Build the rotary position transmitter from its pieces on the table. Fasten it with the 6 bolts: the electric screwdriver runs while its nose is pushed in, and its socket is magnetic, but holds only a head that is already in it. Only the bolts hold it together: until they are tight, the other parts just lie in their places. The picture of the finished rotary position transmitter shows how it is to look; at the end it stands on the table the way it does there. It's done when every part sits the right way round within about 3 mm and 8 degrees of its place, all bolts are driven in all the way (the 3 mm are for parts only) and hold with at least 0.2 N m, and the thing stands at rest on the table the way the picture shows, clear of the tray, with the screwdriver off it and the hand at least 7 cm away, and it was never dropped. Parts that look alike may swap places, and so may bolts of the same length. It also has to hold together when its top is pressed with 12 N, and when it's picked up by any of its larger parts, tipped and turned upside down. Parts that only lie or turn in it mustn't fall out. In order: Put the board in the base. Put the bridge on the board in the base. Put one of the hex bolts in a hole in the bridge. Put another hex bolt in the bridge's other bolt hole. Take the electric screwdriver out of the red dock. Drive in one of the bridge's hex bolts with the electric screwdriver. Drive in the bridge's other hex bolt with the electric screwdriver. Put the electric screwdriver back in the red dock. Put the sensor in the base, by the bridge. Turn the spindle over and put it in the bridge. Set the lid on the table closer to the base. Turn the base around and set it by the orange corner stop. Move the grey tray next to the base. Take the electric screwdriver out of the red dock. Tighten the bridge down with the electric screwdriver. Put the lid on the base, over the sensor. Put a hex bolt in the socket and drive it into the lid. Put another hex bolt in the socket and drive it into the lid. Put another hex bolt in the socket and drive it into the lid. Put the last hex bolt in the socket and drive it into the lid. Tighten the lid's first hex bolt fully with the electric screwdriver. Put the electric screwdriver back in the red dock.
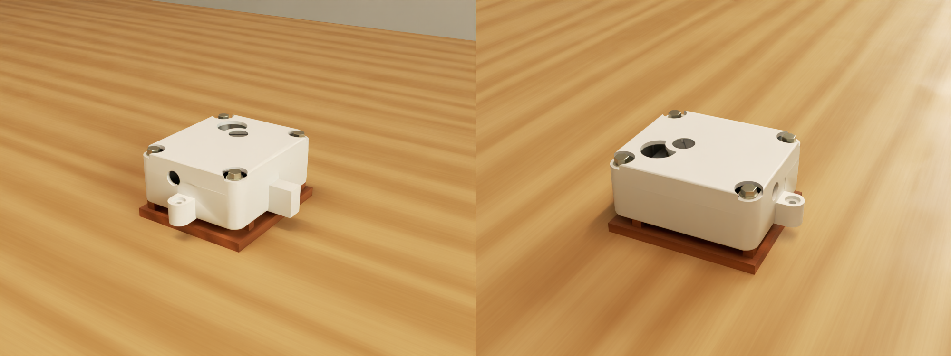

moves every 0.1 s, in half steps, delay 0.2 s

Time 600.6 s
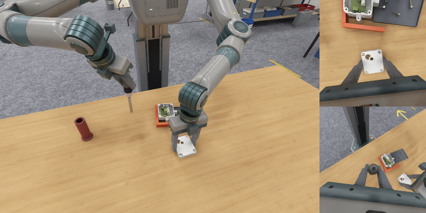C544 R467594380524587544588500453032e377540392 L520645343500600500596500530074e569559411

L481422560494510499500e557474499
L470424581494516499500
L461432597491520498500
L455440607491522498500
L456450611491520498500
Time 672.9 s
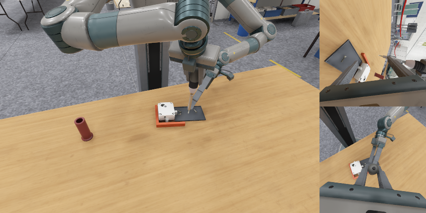C544 R528583371524586544588500453032e433538369 L532622381444544430501416446112e639580476

L500506510558472546500
L500504510558470546500
L500502508558470544500
L500502508559468544500
L500504508559468542500
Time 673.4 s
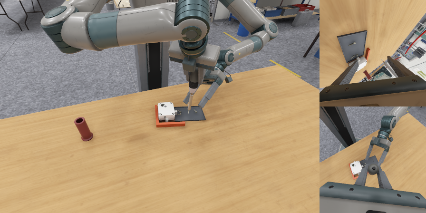C544 R528583371524586544588500453032e433538369 L533623383440552439539453421112e640578475

L500504508561466541500
L500504508561466539500
L500504508560464537500
L498504509560464535500
L498506509562464535500
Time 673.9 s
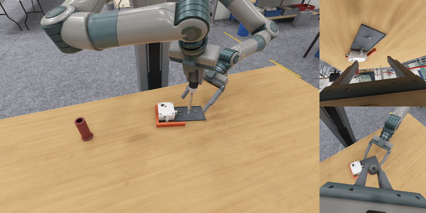C544 R528583371524586544588500453032e433538369 L533625384437558449566505425112e640578474

L500506510562464535500e495502487
L500504510563462533500
L502504510563460531500
L500502508563460531500
L500504508562460529500
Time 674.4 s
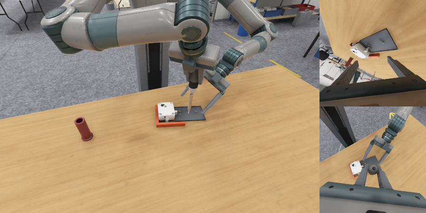C544 R528583371524586544588500453032e433538369 L533626385434563459575551458112e639579473

R497494503 L498504509564460526500
R490482509500500498500 L499504506563460524500
R479472515497500497500 L499504506563460524500
R459474528495500489500 L499504506565458522500e488500484
R444484540492500483500 L499504506565458522500
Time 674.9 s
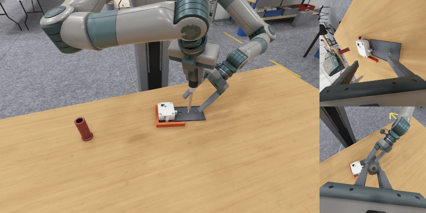C544 R528582371524586544588500453032e432538369 L534627386432566468569573505112e636581471

R431500547491500479500 L499504506564458520500
R429510549491500478500 L497506507566458518500
R431522549491500478500 L499506506565456516500
R437528548489500480500 L501506506565456514500
R444538542490500484500 L501506506565456514500
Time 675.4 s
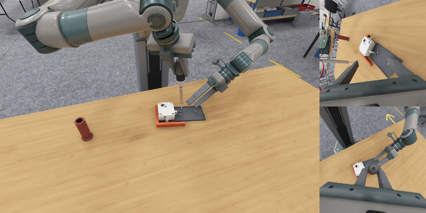C544 R515580379535585538587485453032e414540374 L534629388429568480544564563112e634582469

R457542535493498487500 L499506506566456511500
R472548523496498491500 L502508508566456509500
R487548513 L502512508565458507500
R496542507 L502516508559462507500e489500480
R499530504 L499518506548468505500
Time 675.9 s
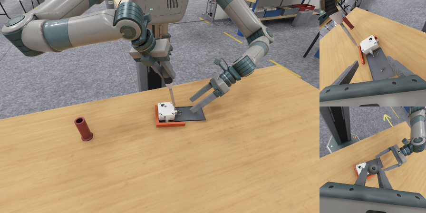C544 R506589386544583533585473455032e395547383 L534630388428569490513527595112e631583465

R501518504 L501512504530480503500
L501506504515490501500
hold
R499496502
hold
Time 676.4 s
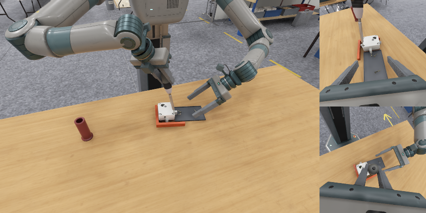C544 R506595387544583533585472455032e394550385 L534633389427568497496501600112e630583463

hold
hold
hold
hold
hold
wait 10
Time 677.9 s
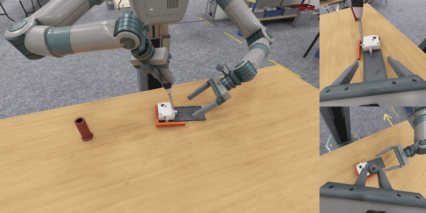C544 R505595387544583533585472455032e394550385 L534633389427569497496500600112e630583463

hold
hold
hold
hold
hold
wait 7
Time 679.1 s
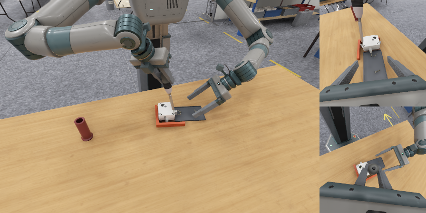C544 R505595387544583533585472455032e394550385 L534633389427569497496500600112e630583463

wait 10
L497506503
L490518502
L486530501
L486536501
L490536500500500498500
L494532501
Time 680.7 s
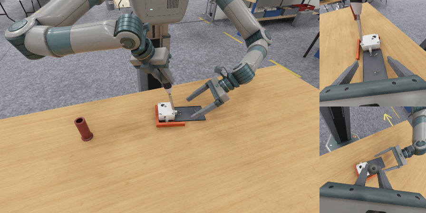C544 R505595387544583533585472455032e394550385 L533637389427569497496500600112e629584463

L499522502
hold
L500502502
hold
L500498502500500500460
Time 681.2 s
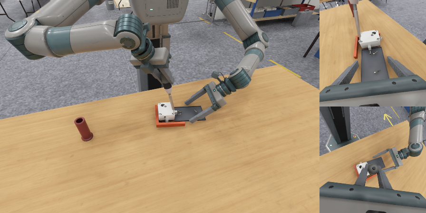C544 R505595387544583533585472455032e394550385 L532642389428569497496500600112e626587463

L500498502500500500460
L500498502500500500460
L500498502500500500490
L500498502500500500490
L500498502500500500490
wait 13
L498498500
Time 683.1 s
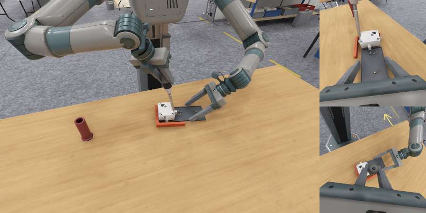C544 R505595387544583533585472455032e394550385 L532642389428569497496500600096e626587463

L492498502
L486498501
L480498501
L476498502
hold
L476498502499500504500
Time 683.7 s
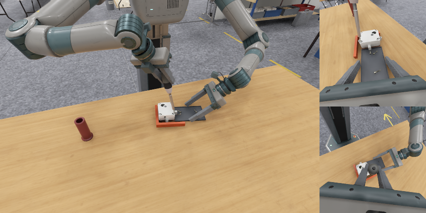C544 R506595387544583533585473455032e394550385 L532642389429570497496500600096e626587462

hold
hold
L473498500
hold
hold
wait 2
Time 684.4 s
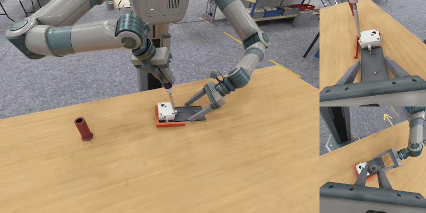C544 R506595387544583533585473455032e394550385 L531643389429571496495500600096e626587462

hold
hold
Le473530508
hold
L475496500
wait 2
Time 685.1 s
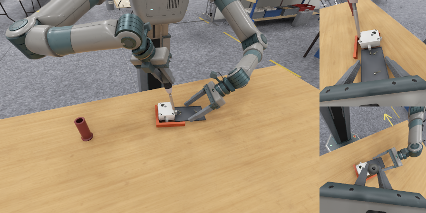C544 R506595387544583533585473455032e394550385 L531643389429571497496500600096e624589463

L475496500
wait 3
L475496500
hold
hold
L475496500
hold
hold
L475496500
hold
hold
L475496500
hold
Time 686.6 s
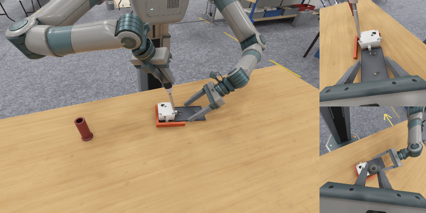C544 R506595387544583533585473455032e394550385 L531643389429571497496500600096e623589463

hold
L473496500
hold
hold
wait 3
L473496500
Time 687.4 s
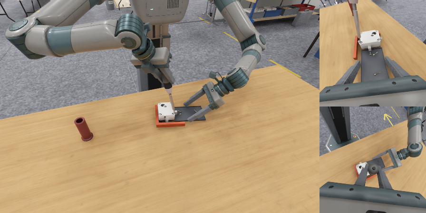C544 R506595387544583533585473455032e394550385 L530643389429571497496500600096e623590463

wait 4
L475496500
L473496500
hold
hold
hold
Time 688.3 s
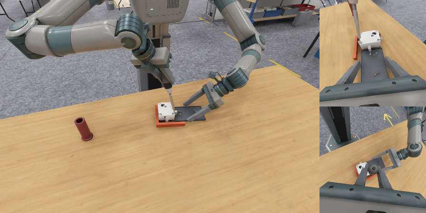C544 R506595387544583533585473455032e394550385 L530643389429571497496500600096e623590463

hold
hold
L473496500
hold
hold
hold
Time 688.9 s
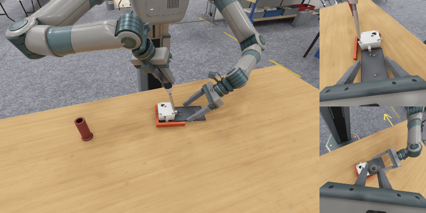C544 R506595387544583533585473455032e394550385 L529643389429571497496500600096e623590462

hold
hold
L473496500
hold
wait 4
L473496500
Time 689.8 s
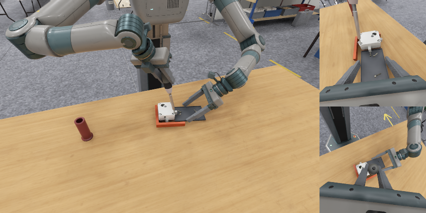C544 R506595387544583533585473455032e394550385 L529643389430571497496500600096e622590462

hold
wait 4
L473494500
hold
hold
hold
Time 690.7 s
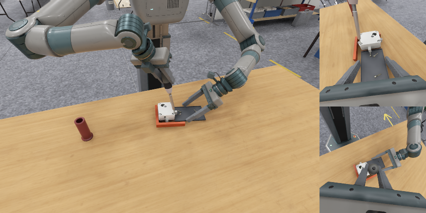C544 R506595387544583533585473455032e394550385 L528643389430571497496500600096e622590462

hold
hold
L473494500
hold
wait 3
L476496502
